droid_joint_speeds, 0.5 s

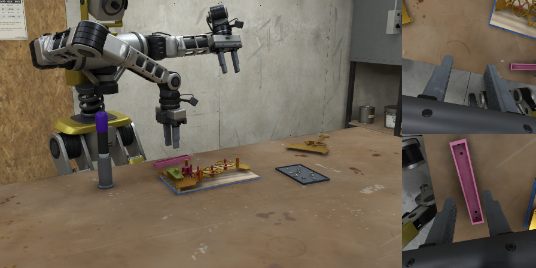R joints 102 3 -118 98 -81 59 5, 365 40 69, 0 3 -100, 100 -8 0, 34. L joints 93 77 -66 125 -87 91 34, 398 288 297, 41 -11 -91, -26 -97 1, 41. Torso joints 368. Base. Camera 1396 -805 450, -70 67 -25, 69 72 -1

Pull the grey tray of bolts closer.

[0.02, 0.01, 0.01, 0.01, 0.02, 0.01, -0.01, 0.69, -0.08, 0.02, 0.02, 0.04, -0.05, -0.04, 0.01, 0.63, 0.019, 0.000, 0.000, 0.000]
